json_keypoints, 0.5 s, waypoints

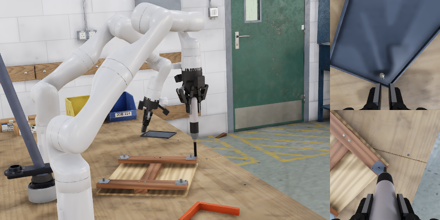R 564 51 229, 1 1 -100, 97 26 1, 32. L 520 564 43, -30 8 -95, -25 -97 0, 10. Camera -75 -1509 584, 31 93 -21, 94 -33 -5
{"right": {"points": [563.4, 49.7, 349.3, 539.3, 44.7, 229.0, 589.2, 58.1, 229.5]}, "left": {"points": [555.3, 555.0, 156.7, 515.8, 549.9, 42.5, 523.3, 578.9, 42.5]}}

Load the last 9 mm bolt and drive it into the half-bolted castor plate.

{"right": {"points": [563.4, 49.7, 343.6, 553.7, 48.0, 223.6, 573.0, 53.2, 223.6]}, "left": {"points": [555.3, 554.9, 156.3, 515.6, 549.9, 42.2, 523.2, 578.9, 42.2]}}
